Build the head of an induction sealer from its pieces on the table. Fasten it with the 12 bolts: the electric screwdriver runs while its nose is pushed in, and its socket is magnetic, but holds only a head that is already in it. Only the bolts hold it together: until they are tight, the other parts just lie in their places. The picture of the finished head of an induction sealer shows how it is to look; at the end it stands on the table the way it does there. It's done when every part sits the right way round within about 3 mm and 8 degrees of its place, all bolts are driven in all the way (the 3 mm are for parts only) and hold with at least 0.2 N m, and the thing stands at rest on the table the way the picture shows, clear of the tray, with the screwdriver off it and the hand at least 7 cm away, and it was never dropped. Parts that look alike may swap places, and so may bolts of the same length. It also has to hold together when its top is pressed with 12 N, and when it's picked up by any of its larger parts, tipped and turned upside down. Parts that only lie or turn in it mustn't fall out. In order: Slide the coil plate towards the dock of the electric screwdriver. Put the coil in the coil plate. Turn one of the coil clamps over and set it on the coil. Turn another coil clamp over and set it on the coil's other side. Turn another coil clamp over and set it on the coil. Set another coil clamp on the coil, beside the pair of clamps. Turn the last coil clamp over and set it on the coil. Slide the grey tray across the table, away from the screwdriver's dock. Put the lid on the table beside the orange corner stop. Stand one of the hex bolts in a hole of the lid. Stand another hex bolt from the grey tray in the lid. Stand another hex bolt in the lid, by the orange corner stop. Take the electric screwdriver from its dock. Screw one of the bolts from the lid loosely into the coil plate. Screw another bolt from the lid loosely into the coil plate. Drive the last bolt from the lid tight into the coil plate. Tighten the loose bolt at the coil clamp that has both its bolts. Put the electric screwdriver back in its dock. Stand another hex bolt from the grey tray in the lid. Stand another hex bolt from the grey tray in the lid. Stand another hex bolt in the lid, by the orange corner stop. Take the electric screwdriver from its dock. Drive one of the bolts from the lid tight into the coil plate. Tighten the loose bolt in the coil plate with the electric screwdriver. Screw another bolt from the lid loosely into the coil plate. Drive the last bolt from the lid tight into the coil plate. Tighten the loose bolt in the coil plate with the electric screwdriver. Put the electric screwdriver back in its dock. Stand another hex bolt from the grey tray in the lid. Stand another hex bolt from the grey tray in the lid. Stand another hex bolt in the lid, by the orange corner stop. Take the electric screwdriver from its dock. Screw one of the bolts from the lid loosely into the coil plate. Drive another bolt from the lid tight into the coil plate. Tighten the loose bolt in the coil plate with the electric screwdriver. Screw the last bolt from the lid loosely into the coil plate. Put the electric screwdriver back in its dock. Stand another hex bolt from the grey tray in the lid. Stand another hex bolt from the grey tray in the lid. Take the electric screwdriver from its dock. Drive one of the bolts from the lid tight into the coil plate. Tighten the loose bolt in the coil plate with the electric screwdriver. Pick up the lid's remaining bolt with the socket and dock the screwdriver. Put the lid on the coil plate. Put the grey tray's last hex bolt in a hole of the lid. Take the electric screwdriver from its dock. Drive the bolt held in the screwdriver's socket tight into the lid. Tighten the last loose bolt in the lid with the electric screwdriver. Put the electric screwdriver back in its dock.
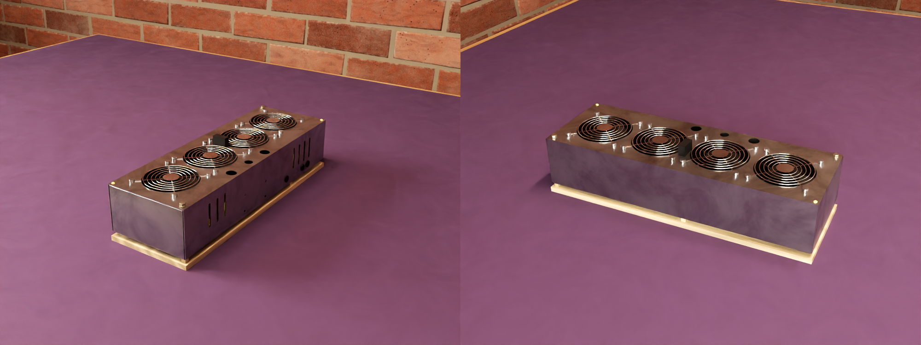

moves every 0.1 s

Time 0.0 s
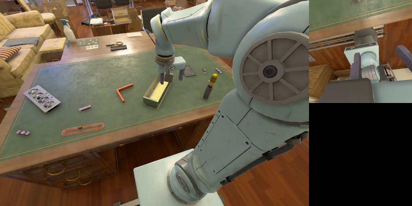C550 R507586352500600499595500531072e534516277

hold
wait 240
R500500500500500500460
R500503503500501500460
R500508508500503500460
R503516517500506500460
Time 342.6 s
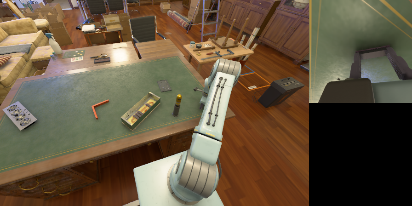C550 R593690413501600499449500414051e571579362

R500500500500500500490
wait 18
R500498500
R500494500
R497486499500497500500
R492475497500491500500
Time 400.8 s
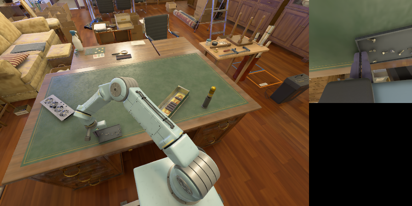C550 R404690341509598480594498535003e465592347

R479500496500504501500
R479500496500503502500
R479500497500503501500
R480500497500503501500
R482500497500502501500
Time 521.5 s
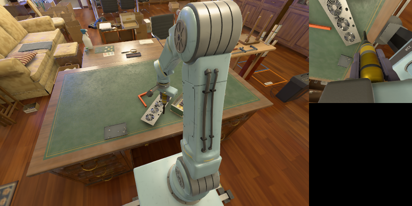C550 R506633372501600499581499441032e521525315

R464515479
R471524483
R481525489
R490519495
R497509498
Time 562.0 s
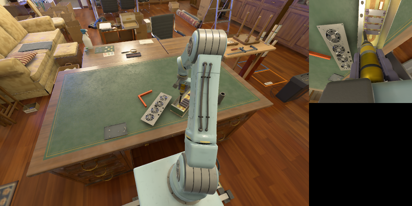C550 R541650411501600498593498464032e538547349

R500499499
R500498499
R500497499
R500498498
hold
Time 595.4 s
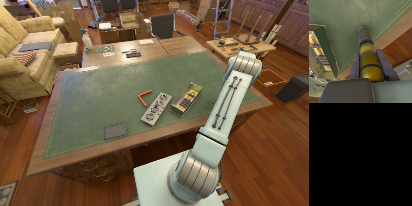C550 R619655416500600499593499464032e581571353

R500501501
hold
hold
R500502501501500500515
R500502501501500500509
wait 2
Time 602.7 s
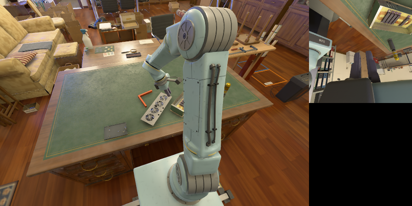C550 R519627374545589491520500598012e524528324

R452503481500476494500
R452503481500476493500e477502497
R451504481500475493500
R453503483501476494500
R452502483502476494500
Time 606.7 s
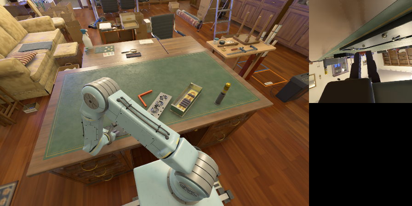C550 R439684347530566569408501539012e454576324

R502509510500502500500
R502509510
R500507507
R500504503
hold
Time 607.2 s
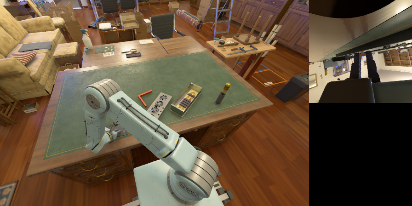C550 R440688350531566568409501541012e454579327

hold
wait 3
R499501501
R498502501
R499502500500501500500
R500500500500500500500
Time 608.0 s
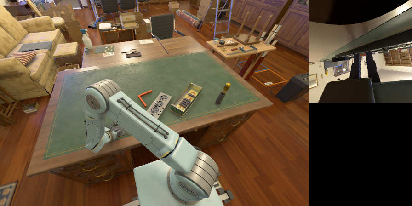C550 R439688350531566568409500542012e454580327

R500500500
hold
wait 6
R499500500500501500488
hold
R500500500500500500500
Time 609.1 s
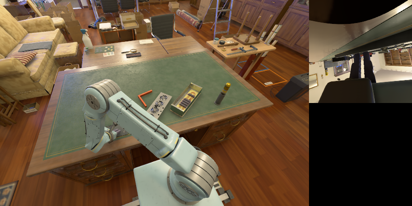C550 R439688350531566568409500542006e454580327

hold
hold
hold
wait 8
R500498500
R499495500
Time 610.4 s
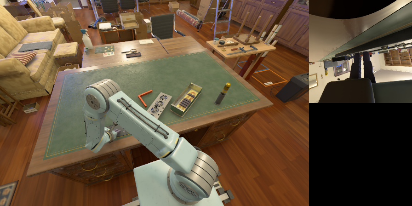C550 R439688350531566568409500541006e454579327

R502490502498502501500
R508485504495506503500
R518485507491512506500
R526489511486519509500
R532494514482524512500
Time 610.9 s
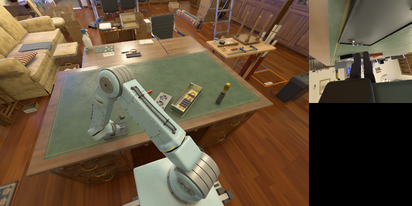C550 R448681354536580548420500560006e466571336

R534497515482526515500
R533498515483527518500e568491544
R531498516485526519500
R532498517487526520500
R532497517489527522500
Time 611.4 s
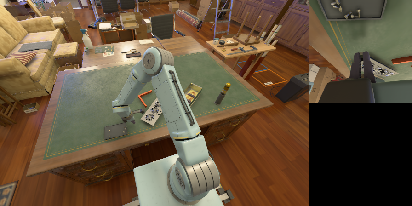C550 R465680363519598508459500591006e501565357

R532497518491527523500
R531496518494525523500e576500512
R526497516496522520500
R517498512498516514500
R509500508499509509500
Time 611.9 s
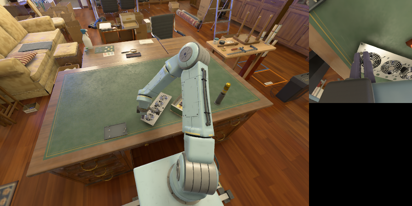C550 R478678371485599499496500600006e535565362

R504500503500504504500
hold
hold
hold
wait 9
R499501500
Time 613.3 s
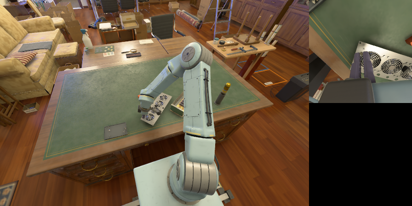C550 R478678371483599499498500600006e537565362

R496503499
R493506498
R492508498
R493509498
R495507499
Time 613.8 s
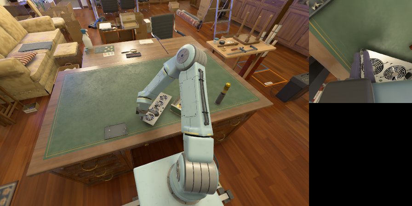C550 R475682370483599499498500600006e533567364

R498504500
R499503501
hold
R500502501
hold
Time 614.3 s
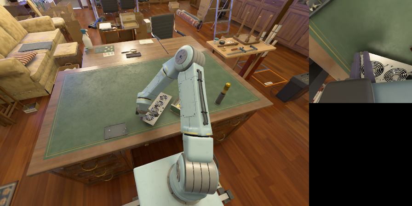C550 R475683371483599500498500600006e532568365

R500501500
R500502500
hold
R500501500
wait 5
R500501500
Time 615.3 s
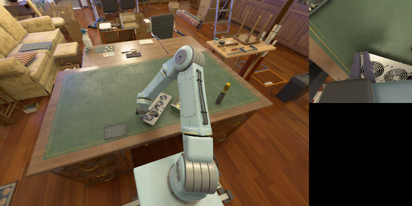C550 R475684371483599500498500600006e532569365

R500502500
hold
R500501500500500500514
R500501500500500500506
hold
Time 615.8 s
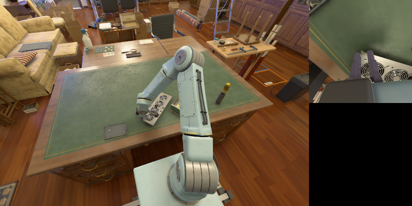C550 R475685371484599500498500600011e532569365

hold
R500500501
hold
hold
hold
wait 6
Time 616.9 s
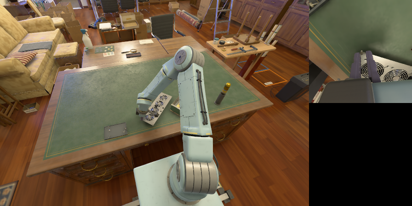C550 R475685371484599500498500600012e532569365

hold
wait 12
R500500499
R500499499
R500496499
R499493500
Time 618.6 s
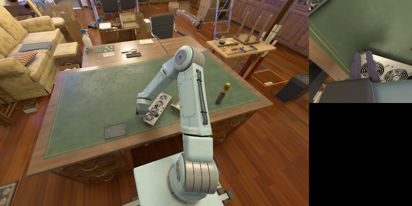C550 R475684371483599500498500600012e532568365

R499490500500501500500
R498490500499504498500
R495492498499510496500
R490497497499518493500e478494496
R486501496499525491500
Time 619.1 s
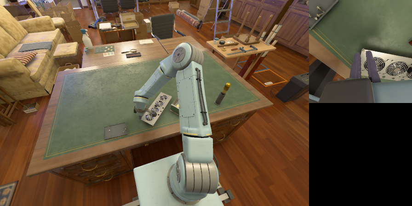C550 R472680370490599501514501599012e528565362

R483503495497529489500
R482502493495532488500
R482502493494532489500
R482502493493532490500e478515504
R481502492491532491500
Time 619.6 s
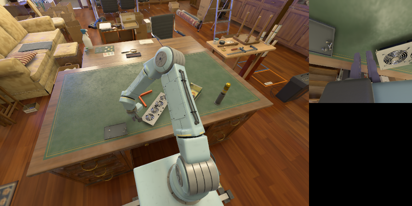C550 R463681367509599492567500574012e511569362

R481502491490532492500
R479501491490532493500
R479501492489531495500
R479502492488531496500
R479502492487532498500e504522510
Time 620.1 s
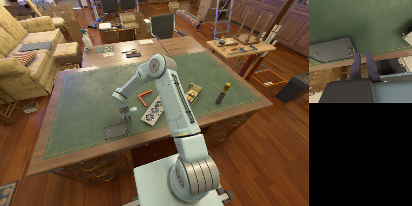C550 R452682362509594467597499523012e505578365

R478503492487532500500
R479503493488532501500
R477502493488532502500
R476502494488532504500e517518510
R476502494489533506500
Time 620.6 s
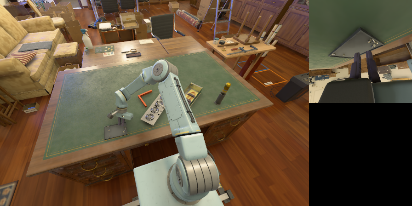C550 R439683357481584448593499463012e510588370

R476501495490533507500
R477500496491531508500
R478500497492530509500
R481500498494526509500
R487500499496519507500
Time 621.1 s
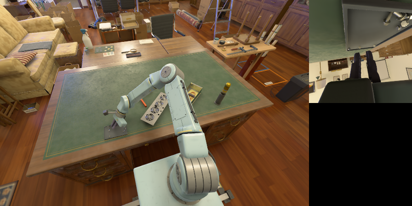C550 R428683355446571456562498421012e519595374

R493500500498512504500
R497500499
R499500499500501501500
hold
hold
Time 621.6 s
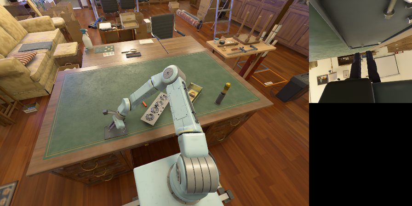C550 R425683355436567463549499413012e521597374

hold
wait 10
R497503500
R494506499
R491508496
R490507494500501501500
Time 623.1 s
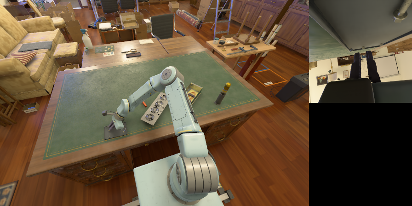C550 R423685354436567463549499413012e518599375

R492506495
R495504497500500500500
R498502499
hold
R500500500
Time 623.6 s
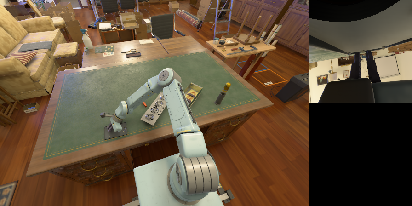C550 R420687352435567463549499413012e516601375

hold
hold
R500501500
R501502500
R501503499
R501503500
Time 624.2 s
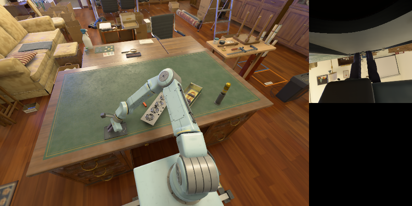C550 R420688352435567463549499413012e516602375

R501502500
R500500500
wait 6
R501500500
R501500499
R501500499500500500488
